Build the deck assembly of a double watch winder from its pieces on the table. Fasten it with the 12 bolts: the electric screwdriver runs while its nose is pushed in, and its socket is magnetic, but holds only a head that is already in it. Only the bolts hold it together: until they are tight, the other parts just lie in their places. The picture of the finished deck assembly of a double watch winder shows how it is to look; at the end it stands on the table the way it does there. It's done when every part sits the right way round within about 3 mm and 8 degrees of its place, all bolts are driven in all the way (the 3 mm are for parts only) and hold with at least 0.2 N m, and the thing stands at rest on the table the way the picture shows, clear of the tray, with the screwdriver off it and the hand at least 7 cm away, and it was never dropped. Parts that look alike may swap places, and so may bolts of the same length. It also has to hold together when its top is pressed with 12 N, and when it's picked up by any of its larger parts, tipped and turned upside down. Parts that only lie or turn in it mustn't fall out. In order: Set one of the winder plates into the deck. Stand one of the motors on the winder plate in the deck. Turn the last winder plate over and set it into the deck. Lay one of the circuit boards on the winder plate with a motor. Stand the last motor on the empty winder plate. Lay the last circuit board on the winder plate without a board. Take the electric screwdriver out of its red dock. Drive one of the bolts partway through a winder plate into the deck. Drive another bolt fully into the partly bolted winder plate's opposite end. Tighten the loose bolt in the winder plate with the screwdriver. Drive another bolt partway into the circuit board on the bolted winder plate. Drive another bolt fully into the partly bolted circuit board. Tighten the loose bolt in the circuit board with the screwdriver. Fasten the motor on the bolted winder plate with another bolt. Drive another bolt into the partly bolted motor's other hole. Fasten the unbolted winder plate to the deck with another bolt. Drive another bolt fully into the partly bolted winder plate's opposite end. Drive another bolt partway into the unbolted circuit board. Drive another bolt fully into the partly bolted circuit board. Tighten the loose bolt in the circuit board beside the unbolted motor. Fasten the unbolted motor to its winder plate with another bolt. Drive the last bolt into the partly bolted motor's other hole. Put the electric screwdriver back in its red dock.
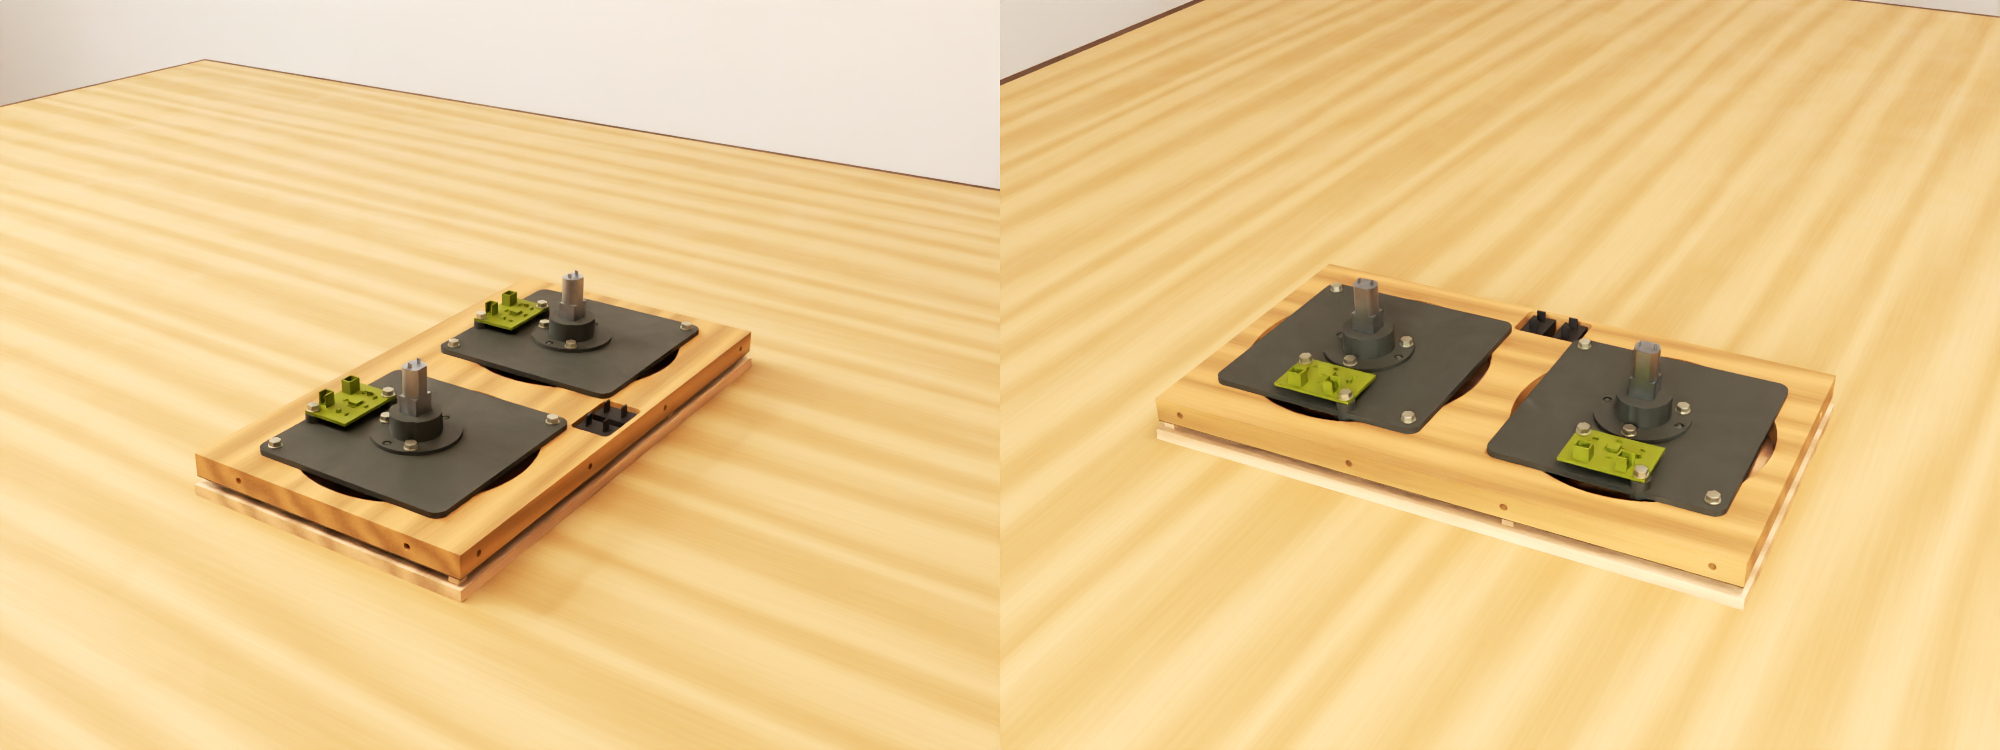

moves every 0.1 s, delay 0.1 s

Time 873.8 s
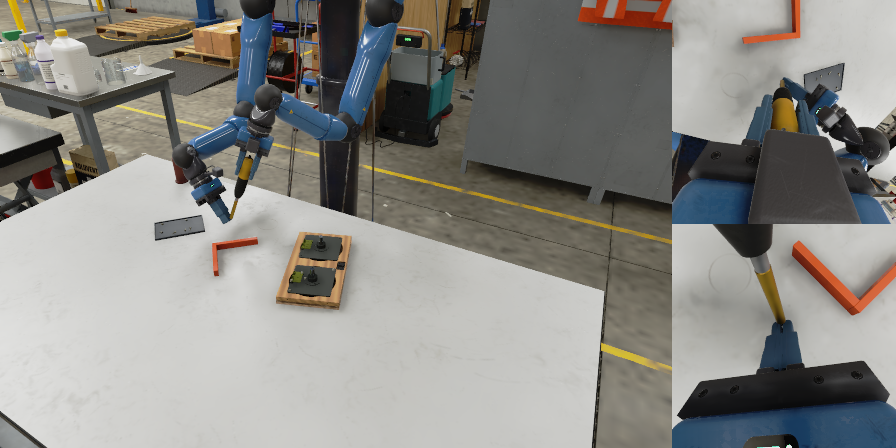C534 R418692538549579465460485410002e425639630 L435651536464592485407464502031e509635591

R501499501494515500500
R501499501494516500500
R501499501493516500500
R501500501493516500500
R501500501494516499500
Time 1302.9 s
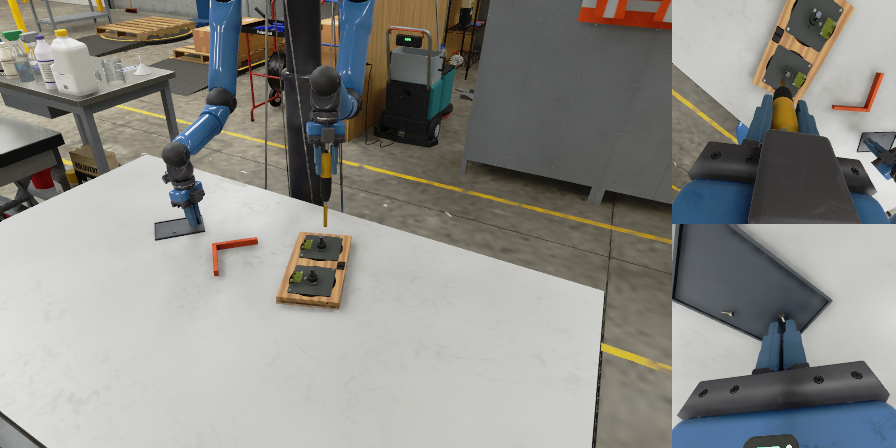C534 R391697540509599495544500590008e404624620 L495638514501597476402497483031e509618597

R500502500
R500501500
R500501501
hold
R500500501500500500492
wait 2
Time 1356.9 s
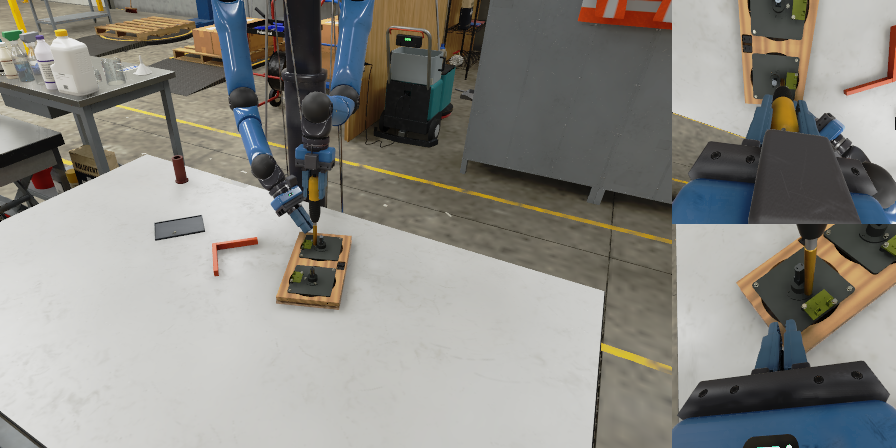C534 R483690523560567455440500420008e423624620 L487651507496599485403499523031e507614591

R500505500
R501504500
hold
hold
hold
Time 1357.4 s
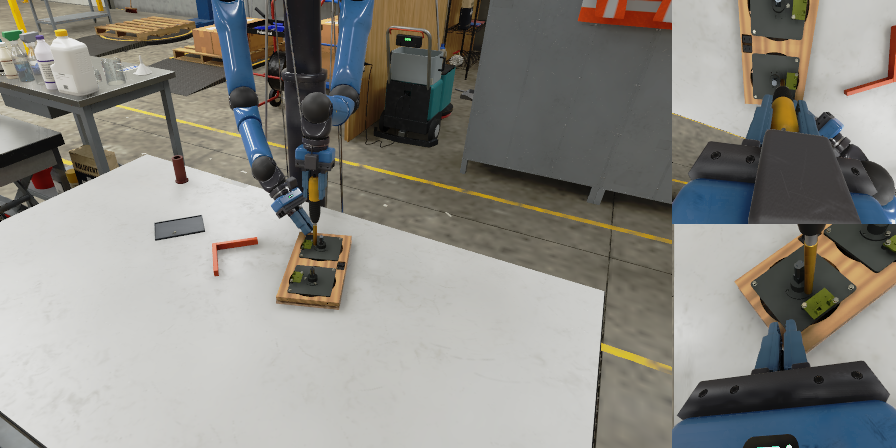C534 R483691523560566455440499420008e423624620 L487652507496599485403499523031e507614591

hold
L501504501
hold
L500504500
hold
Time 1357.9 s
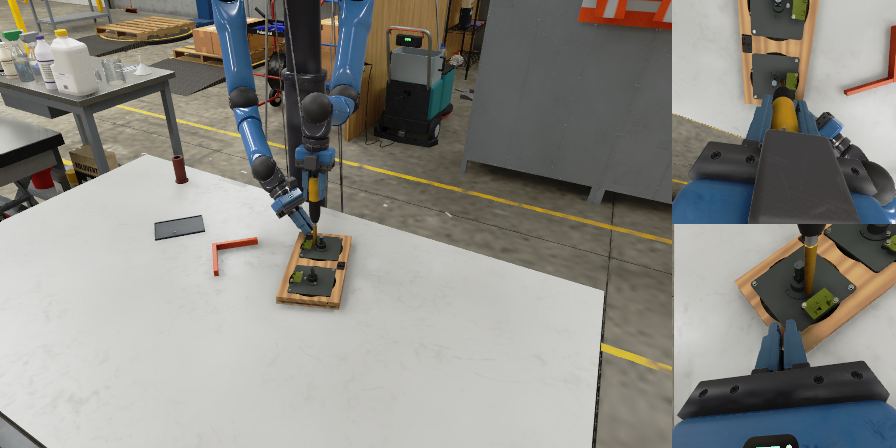C534 R483691523560566455440499420008e423624620 L487652507496599485403499523031e507614591

hold
L501504501
hold
hold
hold
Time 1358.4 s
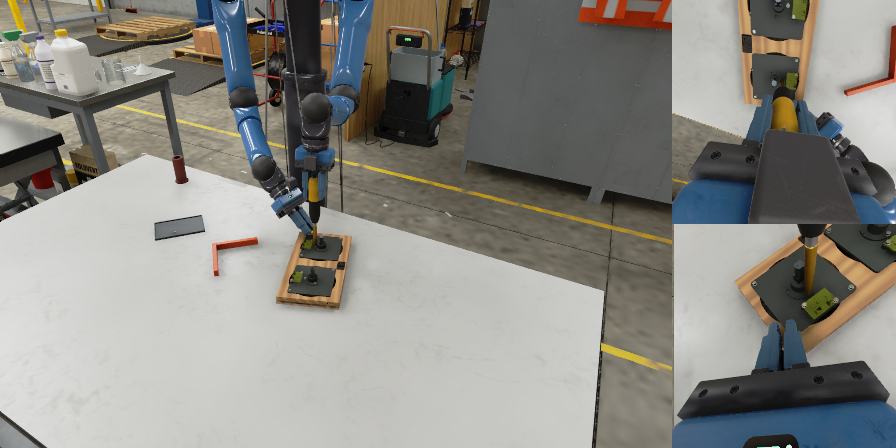C534 R483691523560566455440499420008e423624620 L487652507496599485403499523031e507614591

L501505500
hold
hold
hold
hold
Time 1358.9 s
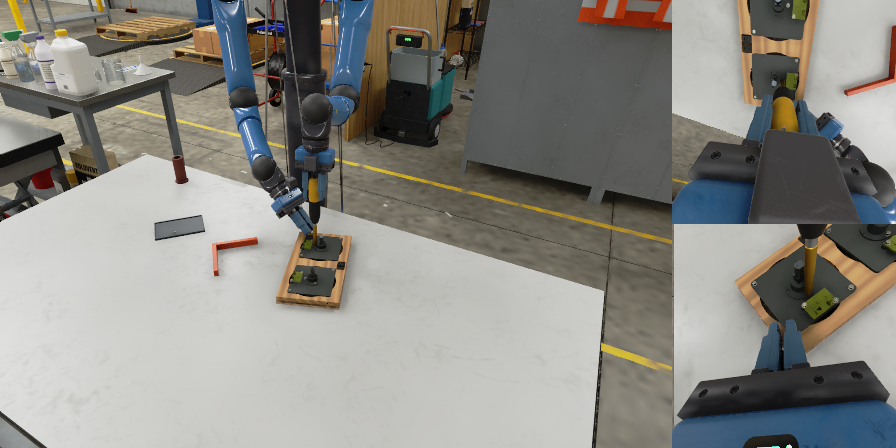C534 R483691523560566455440499420008e423624620 L487652507496599485403499523031e507614591

hold
hold
hold
hold
hold
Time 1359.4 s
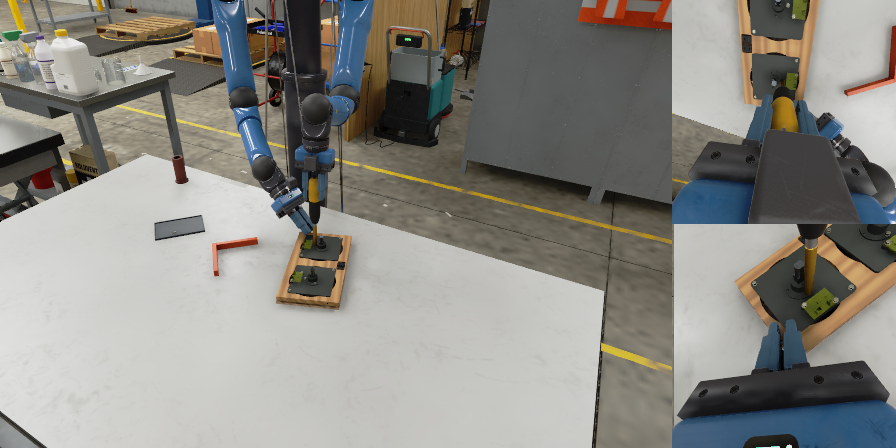C534 R483691523560566455440499420008e423624620 L487652507496599485403499523031e507614591

hold
L501504500
L501505500
hold
hold
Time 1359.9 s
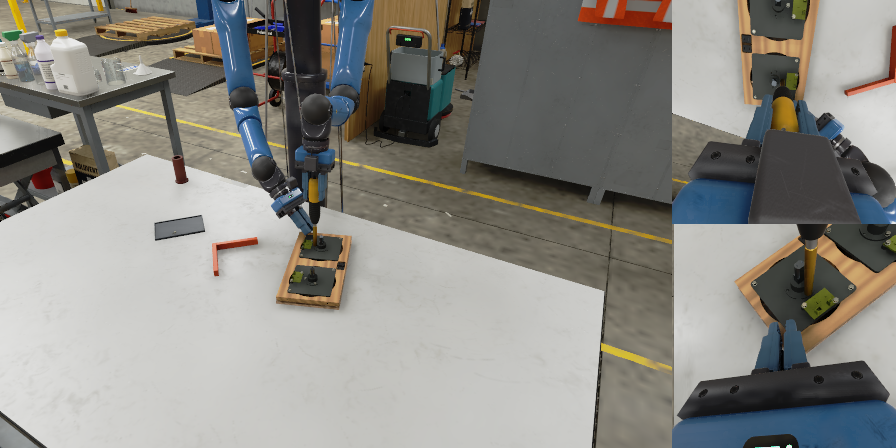C534 R483691523560566455440499420008e423624620 L487652507496599485403499523031e507614591

hold
hold
L501504501
hold
hold
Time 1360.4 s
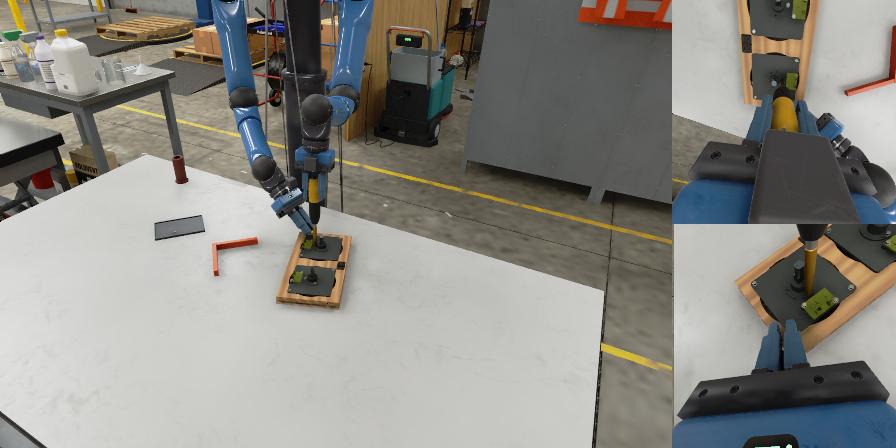C534 R483691523560566455440499420008e423624620 L487653507496599485403499523031e507614591

hold
hold
hold
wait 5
L501503500
L501501500
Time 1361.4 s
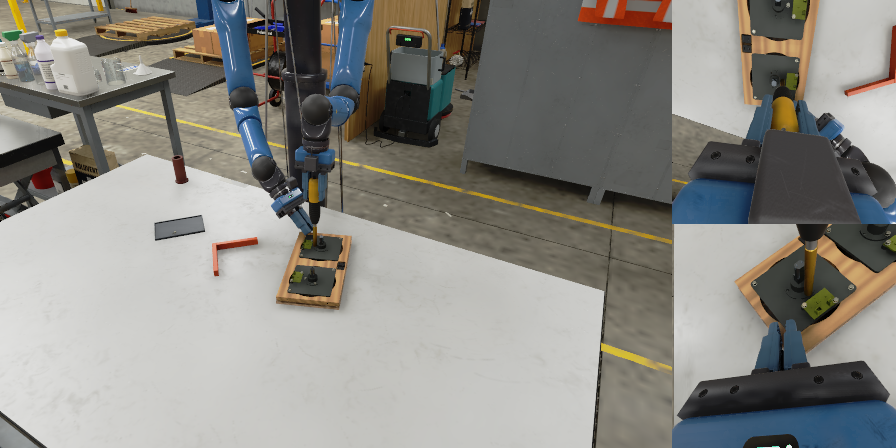C534 R483691523560566455440499420008e423624620 L487653507496599485403499523031e507614591

L501500500
L501500500
hold
hold
hold
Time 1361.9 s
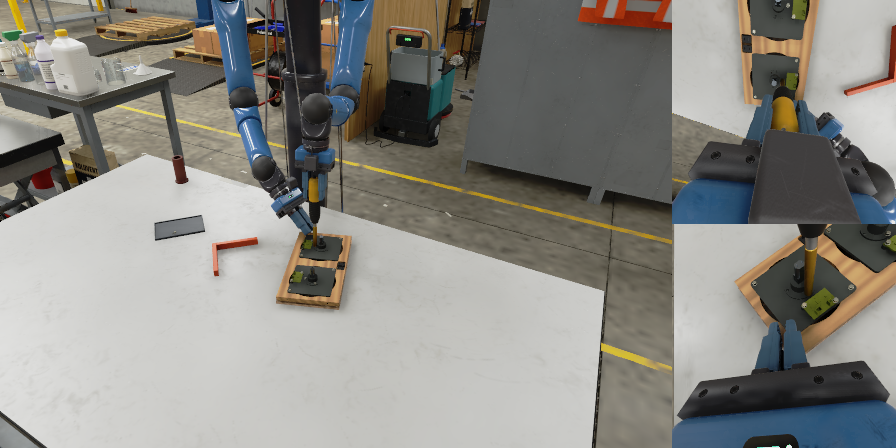C534 R483691523560566455440500420008e423624620 L487652507496599485403499523031e507614591

hold
hold
hold
hold
hold
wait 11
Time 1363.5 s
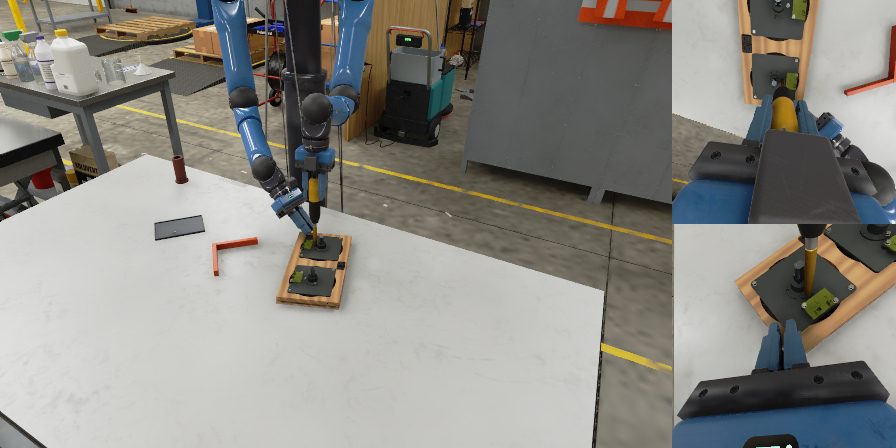C534 R483691523560566455440500420008e423624620 L487652507496599485403499523031e507614591

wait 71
L501498500
L501492500
L501483500
L500472500
L500467502498500500500
L501465508493500501500
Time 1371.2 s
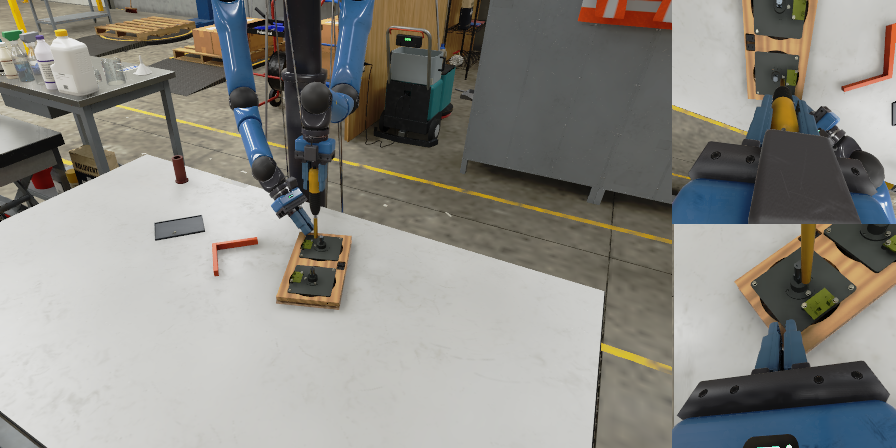C534 R483691523560566455440500420008e423624620 L487643507496599486403500523031e506613589

R500500501 L503469513490500502500
R500488501 L504478513491500502500
R497478501498497503500 L503488510493500502500
R488481502493488509500 L501494505
R478490502488480515500
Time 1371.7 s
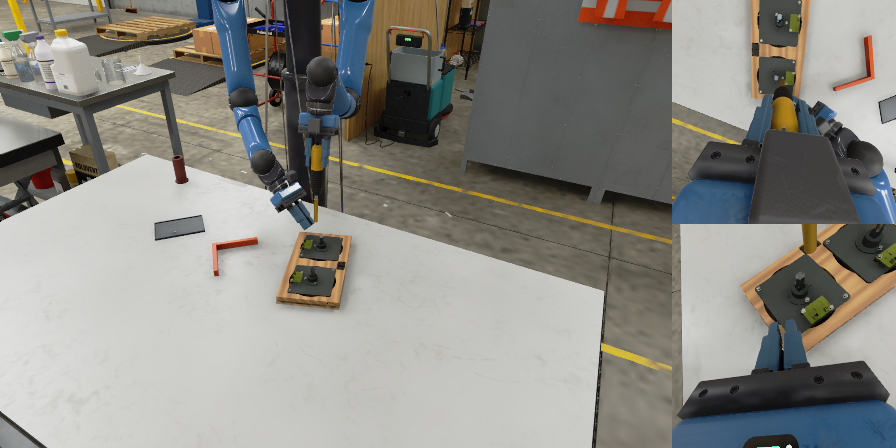C534 R482685523559568456444495418008e422625622 L489632513493596471403500523031e508617596

R470498502484474520500
R466503502482470523500
R464504502481468523500
R464503503482466523500
R464503504483466522500
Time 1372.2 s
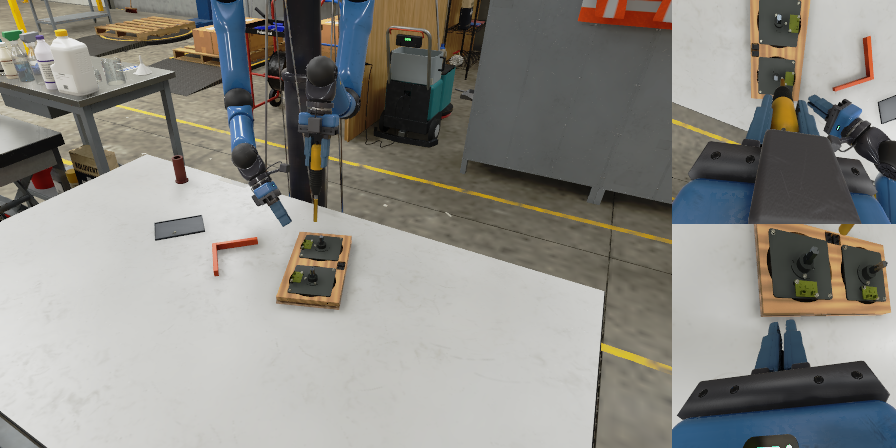C534 R462685524551578464511452413008e417626623 L488631513493596471403500523031e508617596

R464502503484465521506
R464503502485464520500
R464502502486463519500
R464503503486462519500
R465503504487462518497
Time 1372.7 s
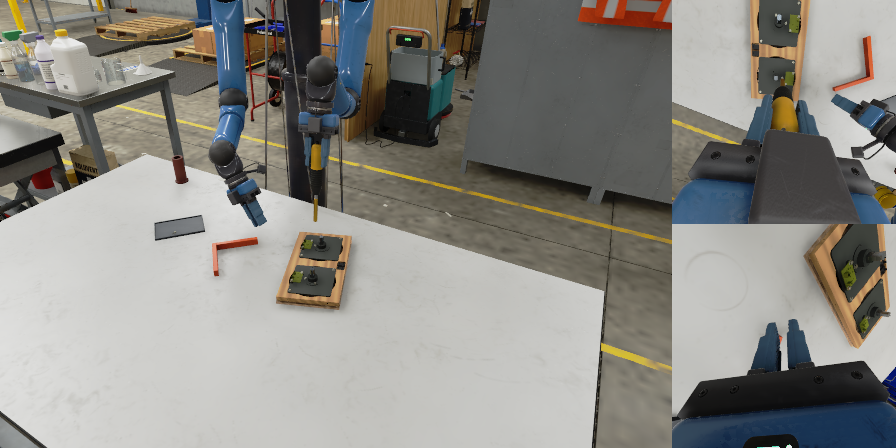C534 R444686526543585472572448454014e414626622 L488631513493596471403500523031e508617596

R465502504489461516500
R464502504490460515500
R464502503490460514500
R465502503491459513500
R465503504492458511500
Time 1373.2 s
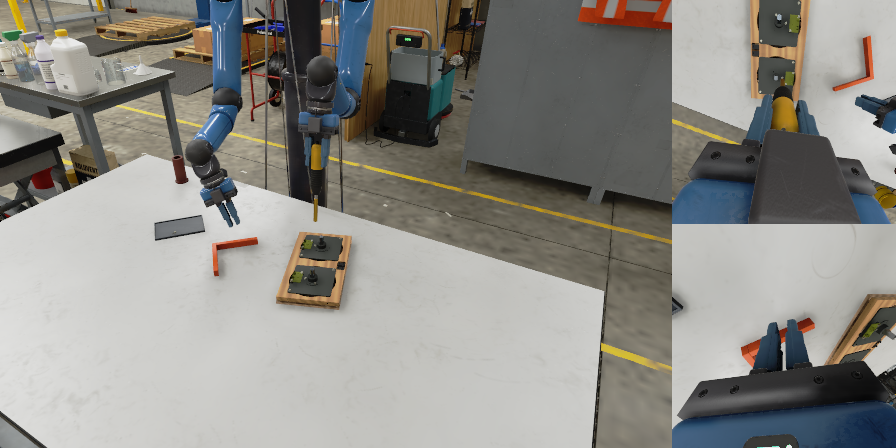C534 R424688527535592483591471529011e409624618 L488631513493596471403500523031e508617596

R464503504492458509500
R463503504493457508500
R463502504494457507500
R464501504494457506500
R464501504495457504500
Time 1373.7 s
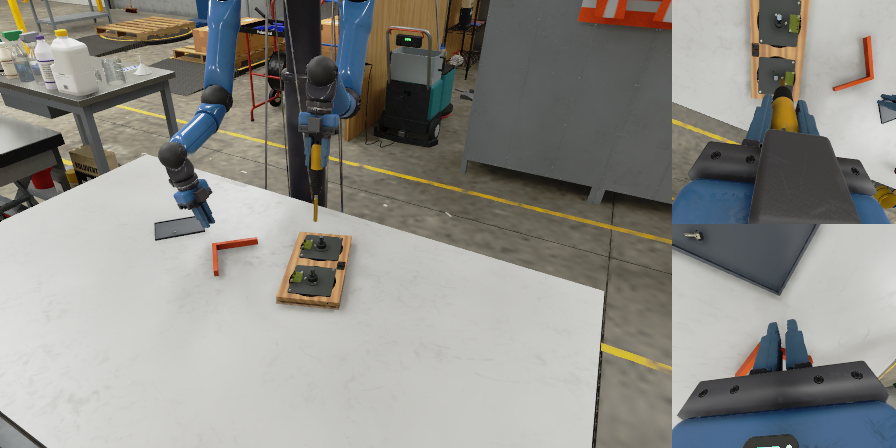C534 R404690529529596497543490590011e403620610 L488631513493596471403500523031e508617596

R463501504495456502500
R464500504496457500500
R466501504497459499500
R470502504497464499500
R479505503498476500500
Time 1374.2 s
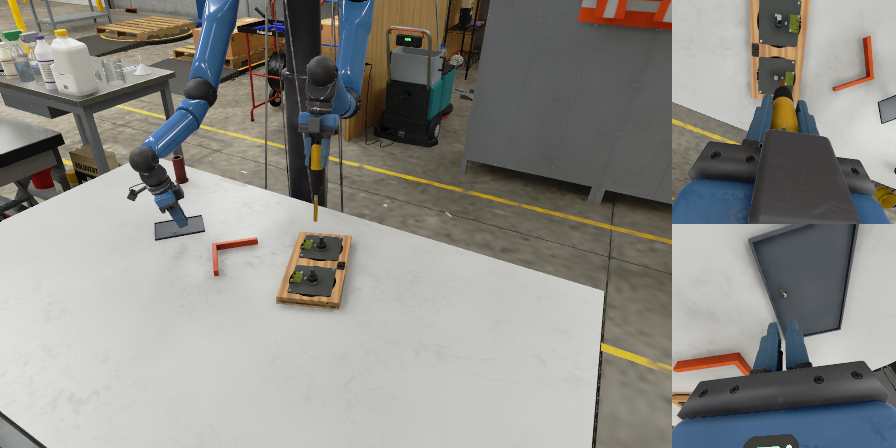C534 R384691531525596511465498594011e394611598 L488631513493596471403500523031e508617596

R489506502499487500500
R496503501
hold
hold
hold
hold
